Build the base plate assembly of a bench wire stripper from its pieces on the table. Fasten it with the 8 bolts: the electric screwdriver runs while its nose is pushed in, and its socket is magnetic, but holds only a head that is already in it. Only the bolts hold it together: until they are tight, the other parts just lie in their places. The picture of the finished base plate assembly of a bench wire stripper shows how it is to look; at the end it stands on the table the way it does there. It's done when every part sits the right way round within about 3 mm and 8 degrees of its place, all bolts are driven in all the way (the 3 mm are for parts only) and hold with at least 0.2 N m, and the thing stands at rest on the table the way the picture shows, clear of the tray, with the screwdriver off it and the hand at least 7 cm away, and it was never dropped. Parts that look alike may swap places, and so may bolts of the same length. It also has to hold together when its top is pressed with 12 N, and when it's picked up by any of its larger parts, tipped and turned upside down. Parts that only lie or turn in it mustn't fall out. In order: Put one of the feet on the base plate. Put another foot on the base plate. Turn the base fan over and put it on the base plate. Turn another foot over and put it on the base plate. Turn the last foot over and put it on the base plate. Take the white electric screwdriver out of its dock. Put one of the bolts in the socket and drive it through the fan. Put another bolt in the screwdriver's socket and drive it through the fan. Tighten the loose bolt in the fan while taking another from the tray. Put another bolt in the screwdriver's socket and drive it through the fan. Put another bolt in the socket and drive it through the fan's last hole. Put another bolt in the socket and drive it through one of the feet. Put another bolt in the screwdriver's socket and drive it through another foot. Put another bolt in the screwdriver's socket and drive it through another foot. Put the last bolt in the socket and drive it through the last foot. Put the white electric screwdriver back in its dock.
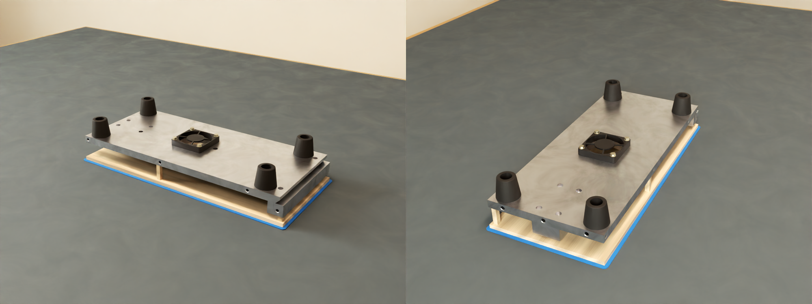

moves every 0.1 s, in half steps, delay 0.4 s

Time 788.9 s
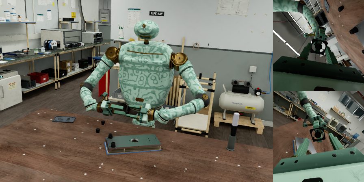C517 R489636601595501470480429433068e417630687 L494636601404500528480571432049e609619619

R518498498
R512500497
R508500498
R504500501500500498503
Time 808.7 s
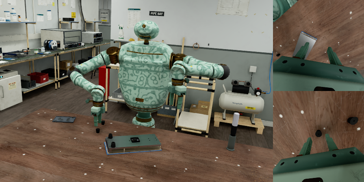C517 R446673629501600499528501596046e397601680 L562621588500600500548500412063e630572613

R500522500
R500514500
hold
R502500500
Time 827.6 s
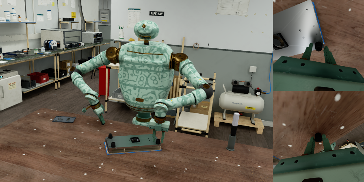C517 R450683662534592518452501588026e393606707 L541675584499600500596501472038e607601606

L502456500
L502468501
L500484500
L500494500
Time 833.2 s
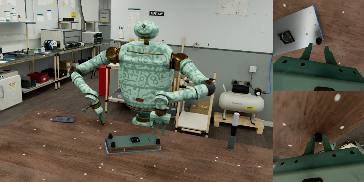C517 R450683662534592518452501588026e393606707 L541664584498600500596502471042e609595604

R525450469510540500500 L466466512501542545505
R536456454511560495500 L464466515498544550500
R544462442510576489500 L466466514494542551497
R548464437507584480500 L464466515490540552500
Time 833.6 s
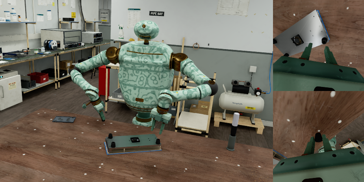C517 R451675661535592517458499591026e391603707 L537660585479598505586521453042e614596607

R549462432505584470500 L464468515488538552500
R549462432507584461500 L464470515484536553500
R547460431510582456500 L464470515480534554500
R546462433515578451500 L466472514478530555500
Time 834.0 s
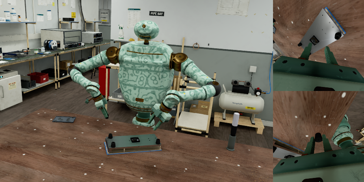C517 R459666650545589505504492600026e391602703 L529653588449585514555544429044e621598612

R546462435517572444500 L467474516477528557500
R548462435520566440500 L469474516475524558500
R548460435521560435500 L468474514471520557500
R545460438523554433500 L470476513471516557500
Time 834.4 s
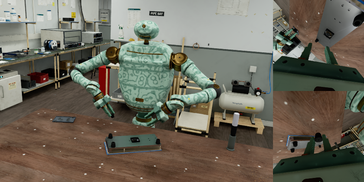C517 R469658636563574478556476580026e392605705 L521646591425562522516548414044e624604617

R539460441526546430500 L471478515471512557500
R540458443528538427500 L468480514473508552500
R540460443528532427500 L468484514477506543500
R538462445525526432500 L468490512482504529500
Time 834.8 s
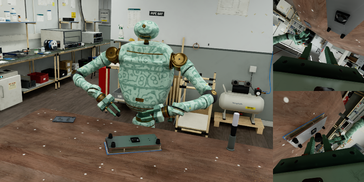C517 R479649622575548455565437543026e396612705 L515640594409532526483530406044e622615624

R535466450522520439500 L469494509490500517500
R533474459515514453500 L475496508496500509500
R529484468509508469500 L483498506
R522492480505504486500 L493500504
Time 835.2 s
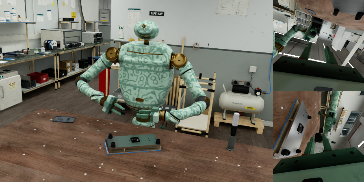C517 R488641609579518442530406512026e404622703 L508637597404505529471505404044e614627631

R514498488
R507500496500500500500
hold
hold
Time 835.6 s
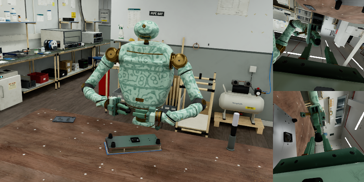C517 R494636601577501436501400500026e416633700 L504636598404500529471500404044e608631633

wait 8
L495500503
L485500506500500502497
L477500508500500502507
L473502507500502502506
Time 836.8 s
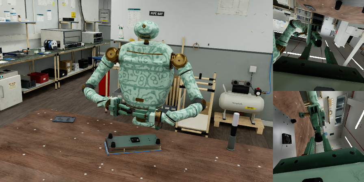C517 R496636600577501436501400500026e418634698 L504636598404500529471500404044e608631633

L475500506
L481498507500500500500
L491498504
hold
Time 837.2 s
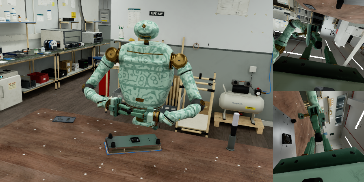C517 R496636600577501436501400500026e418634698 L500637599404499529471500404041e606632633

hold
L500500500500500500480
hold
hold
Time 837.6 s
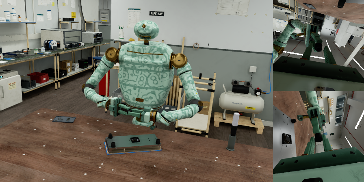C517 R496636600577501436501400500026e418634698 L497637600404499530470500404038e603633632

hold
hold
L500498502500500500494
hold
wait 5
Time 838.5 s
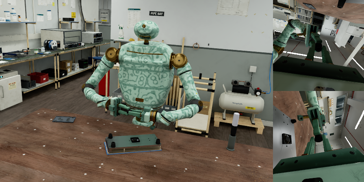C517 R496636600577500436501400500026e418634698 L497637600404499529471500404023e603633632

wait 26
R500500500500500500515
hold
hold
L500500500
hold
hold
hold
